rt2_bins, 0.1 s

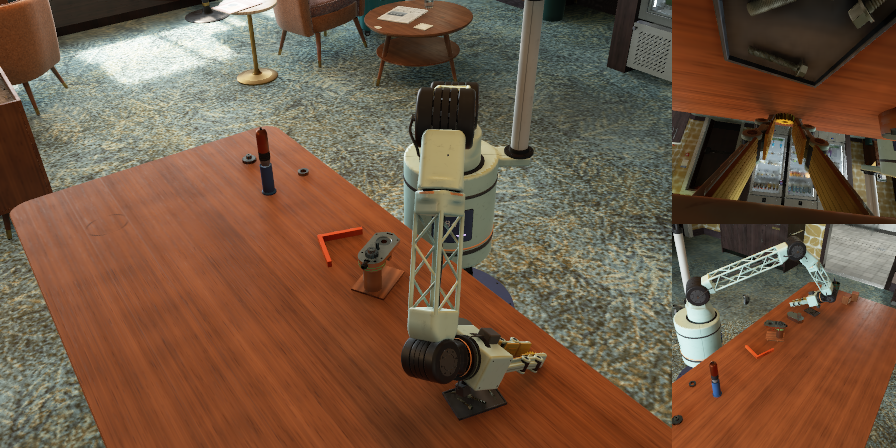R 766 117 28, -53 68 -51, -79 -61 0, 32. Base. Camera 1876 -179 1161, -82 -8 -57, -6 100 -6

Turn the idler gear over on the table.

0 127 128 130 124 125 126 255 128 128 128
